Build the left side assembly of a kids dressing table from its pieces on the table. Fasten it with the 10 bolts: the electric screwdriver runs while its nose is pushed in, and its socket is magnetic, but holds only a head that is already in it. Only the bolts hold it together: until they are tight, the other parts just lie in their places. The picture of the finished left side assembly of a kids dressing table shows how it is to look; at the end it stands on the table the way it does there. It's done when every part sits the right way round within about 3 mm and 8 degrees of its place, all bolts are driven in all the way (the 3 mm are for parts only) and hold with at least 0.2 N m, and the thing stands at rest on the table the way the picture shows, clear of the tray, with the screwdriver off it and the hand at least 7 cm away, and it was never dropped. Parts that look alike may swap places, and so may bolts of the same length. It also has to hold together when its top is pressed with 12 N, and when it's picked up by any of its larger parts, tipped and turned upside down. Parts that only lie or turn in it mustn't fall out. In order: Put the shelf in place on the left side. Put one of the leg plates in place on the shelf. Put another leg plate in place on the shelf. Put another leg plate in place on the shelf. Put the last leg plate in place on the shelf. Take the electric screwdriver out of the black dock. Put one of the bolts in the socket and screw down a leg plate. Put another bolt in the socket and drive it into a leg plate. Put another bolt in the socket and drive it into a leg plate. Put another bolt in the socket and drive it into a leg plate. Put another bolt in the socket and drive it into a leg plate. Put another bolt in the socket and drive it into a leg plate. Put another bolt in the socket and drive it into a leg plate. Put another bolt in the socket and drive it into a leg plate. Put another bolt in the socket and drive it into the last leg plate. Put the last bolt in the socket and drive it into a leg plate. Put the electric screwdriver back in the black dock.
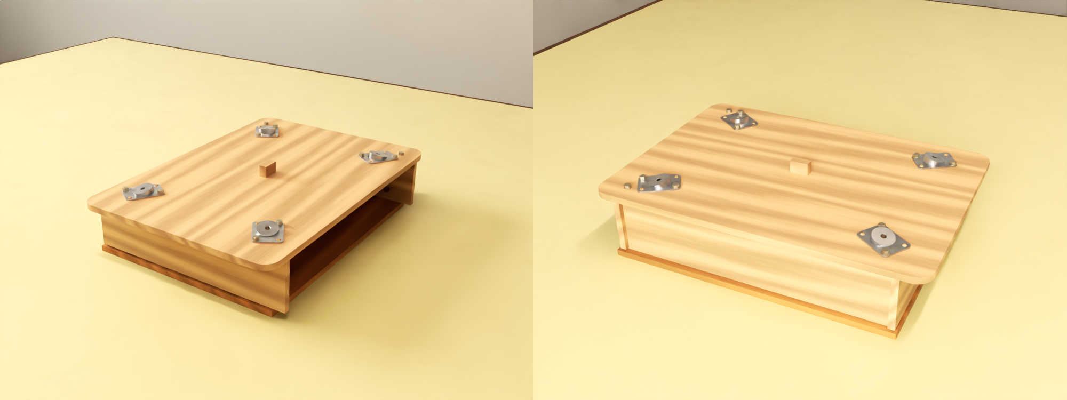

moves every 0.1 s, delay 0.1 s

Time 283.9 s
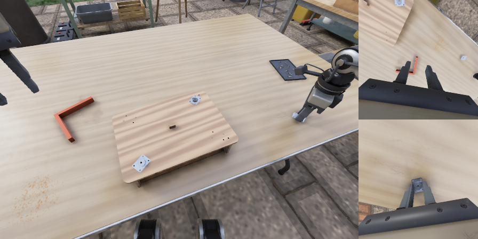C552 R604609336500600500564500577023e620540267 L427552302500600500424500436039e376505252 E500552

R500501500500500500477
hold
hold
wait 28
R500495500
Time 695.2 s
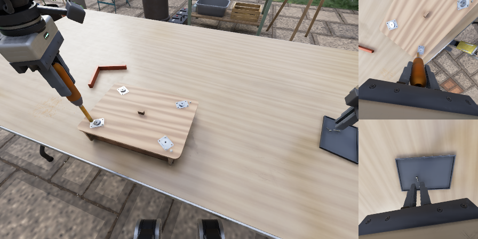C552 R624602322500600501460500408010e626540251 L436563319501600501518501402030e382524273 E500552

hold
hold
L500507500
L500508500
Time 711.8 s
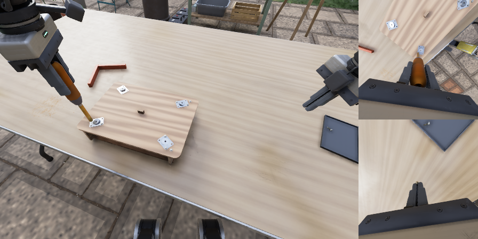C552 R586582324477597510533517407002e626538253 L436562319501600501518501402030e382523273 E500552

R446497504512472506500
R446500503513472505500
R447500504514472505500
R447500504514472505500
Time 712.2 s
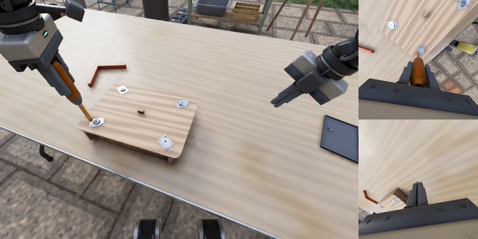C552 R562581325464592515566536434002e623542260 L436562319501600501518501402030e382523273 E500552

R447499504515472504500
R447499504517473504500
R447498504518475504500
R447499504519476503500
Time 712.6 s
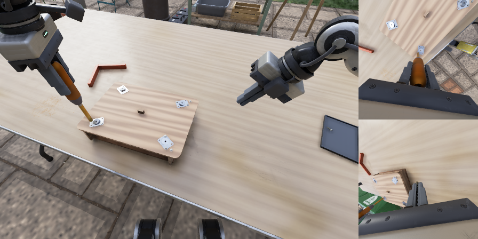C552 R539580327452586518583551477002e616549269 L436562319501600501518501402030e382523273 E500552

R447499504520475503500
R447499504520475503500
R447500504520477503500
R447502503521478503500
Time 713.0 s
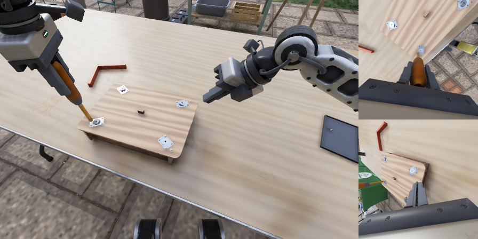C552 R512579328439576521578554531002e603558281 L436562319501600501518501402030e382523273 E500552

R448504503523478502500e473510517
R448505504524479501500
R448506504524481501500
R448507503525482502500
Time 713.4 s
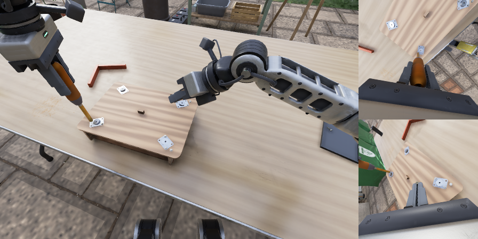C552 R492581330431568524563540567002e593561287 L436562319501600501518501402030e382523273 E500552

R448507503525482502500
R452508503523483501500
R461509503518486501500
R472509503513490501500
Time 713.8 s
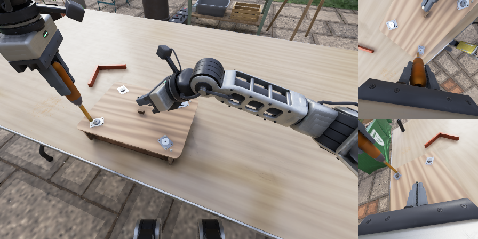C552 R469584330422557527539511591002e578566292 L436562319501600501518501402030e382523273 E500552

R484511503507495500500
R492514503
R495514503500500500500
R496512502
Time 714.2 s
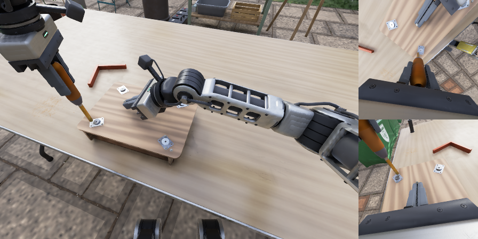C552 R460588331419553526530500595002e572568293 L436562319501600501518501402030e382523273 E500552

R497507501500500500500
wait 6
L500507500
L500504500
L500501500
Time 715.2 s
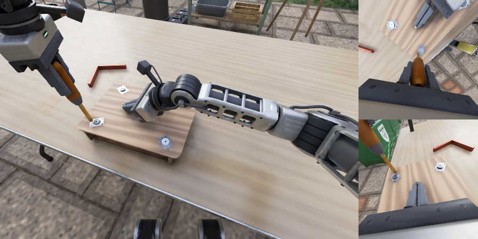C552 R459591331419552526530500595002e571569293 L436562319501600501518501402030e382523273 E500552

L500498500
L500497500
L500496500
R501500500 L500491500
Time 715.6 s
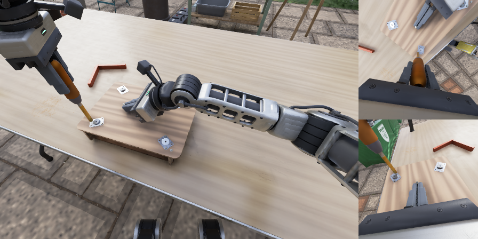C552 R459591331419552526530500595002e571569293 L436561319501600501518501402030e382523273 E500552

R505492500500500501500 L500481500
R510482498501500503500 L503476501
R522477493502500507500e528496493 L513477501e509487510
R533478490503500510500 L526481500e514481514
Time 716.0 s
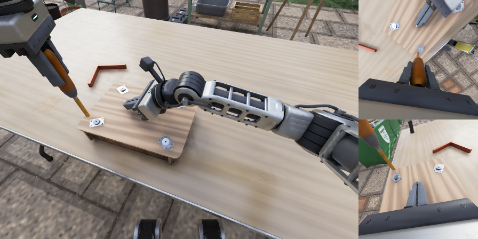C552 R461587331418551526530500595002e574568292 L436554319501600501518501402030e383521274 E500552

R541485487504500513500 L539489500e520481520
R543493486505500514500 L547496500
R543499485505499515500 L550500500
R539503485504498514500 L548500499
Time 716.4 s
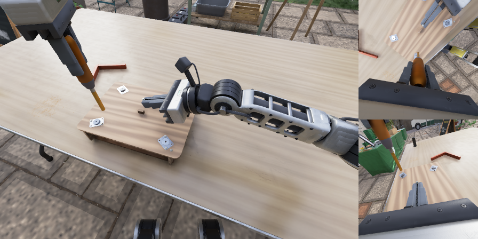C552 R478580326411534529531499595002e594568282 L452549319501600501518501402030e392514283 E500552

R529506491503500510500 L538499499
R519509497502502505500e514498486 L528499499e520493512
R513511497501500503500e505522475 L523499500
R513511496501499504500 L524499500
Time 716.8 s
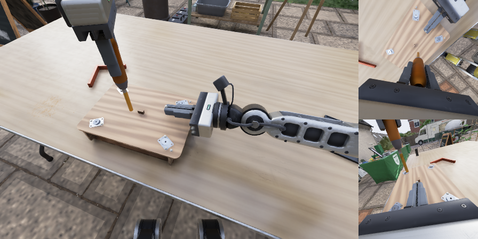C552 R492583321407519531531499595002e607562274 L469549319501600501518500402030e404511292 E500552

R513509496502500505500 L534499500
R511509496502500504500 L544499500
R507506498501500502500 L547499500500501500500
L542500500
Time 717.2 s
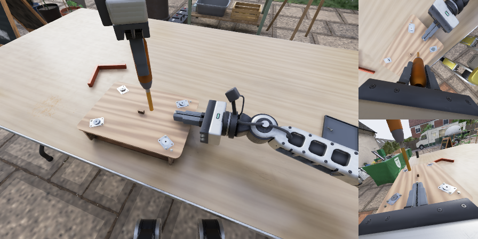C552 R497587320406513530530500595002e607575260 L484549319501600501518500402030e416508298 E500552

L529502499
L517503499
L508501500
hold
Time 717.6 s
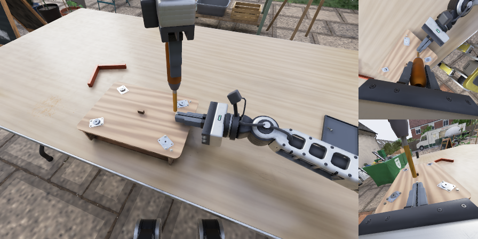C552 R498588320406512530531500595002e606576259 L498550319501600501517500401030e428508302 E500552

hold
hold
hold
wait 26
L500501500
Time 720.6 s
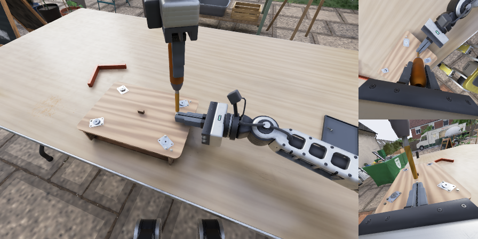C552 R498588320406512530531500595002e606576259 L498550319501600501517500401030e429508302 E500552

L499505500
L499507500
L499505500
L500503500
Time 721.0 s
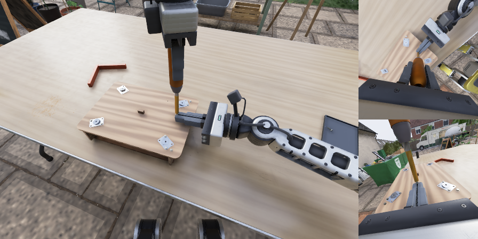C552 R498588320406512530531500595002e606576259 L498552319501600501517500401030e428509302 E500552

L500502500
L500502501
L501501502
L500500502
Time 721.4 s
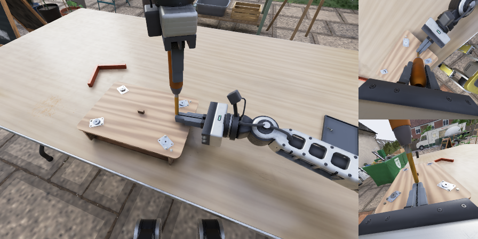C552 R498588320406513531531500595002e606576259 L498553319501600500517500401030e428509302 E500552

L498500500
L497500498
L499500497
L502500498
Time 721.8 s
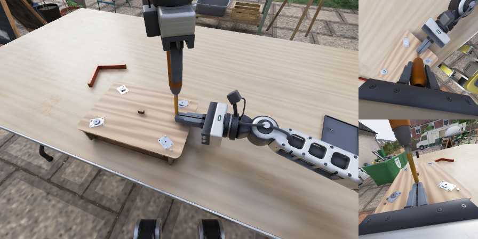C552 R498588319406513530530500595002e606575259 L498553319502600501517500401030e428510302 E500552

L503500500
L502500502
L499501502
L498501501
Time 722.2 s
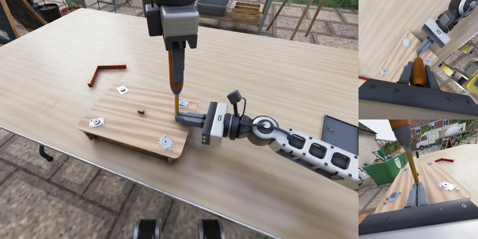C552 R498588320406512530531500595002e606576259 L498553319500600500517500401030e429509302 E500552

L498500499
L499500498
L501500498
L502500499
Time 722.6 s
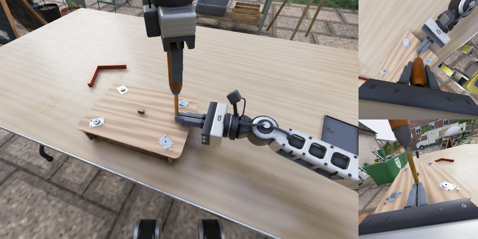C552 R498588320406512530530500595002e606575259 L498553319502600501517501401030e428509302 E500552

L502501501
L501501502
L499501501
L498500500
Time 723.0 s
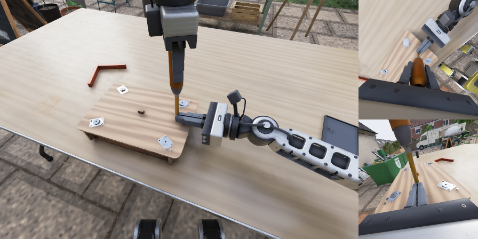C552 R498588320406513530531500595002e606575259 L498553319501600500517500401030e428509302 E500552

L499500499
L500502499
L501503500
L500505500
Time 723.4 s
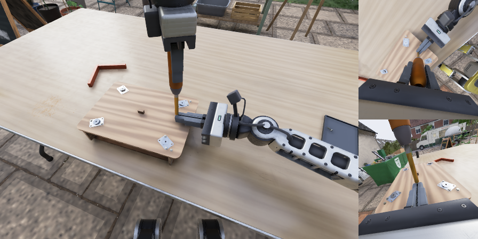C552 R498588320406513530531500595002e606575259 L498553319501600501517500401030e428509302 E500552

L500507500
L500507500
hold
L500502500
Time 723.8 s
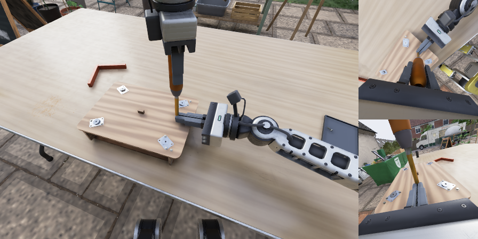C552 R498588320406513530531500595002e606575259 L498555319501600501517500401030e428510302 E500552

L500497500
L500496500
L500498499
hold
